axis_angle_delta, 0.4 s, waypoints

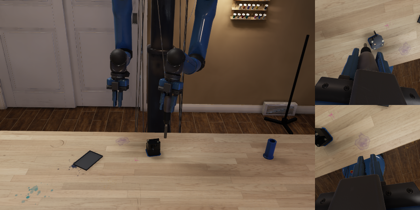R 383 -223 197, 21 -4 -98, -21 -98 -1, 14. L 509 7 247, 24 -14 -96, -43 -90 2, 37. Base. Camera 1633 -74 877, -88 3 -48, 2 100 3

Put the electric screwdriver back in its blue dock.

right position: 0.0 0.0 -0.1; rotation: -0.26 0.95 -0.15 0.1
left position: 1.3 14.3 0.4; rotation: -0.03 -0.12 0.99 17.2; gripper: 0.0
base: 0.0 0.0 0.0
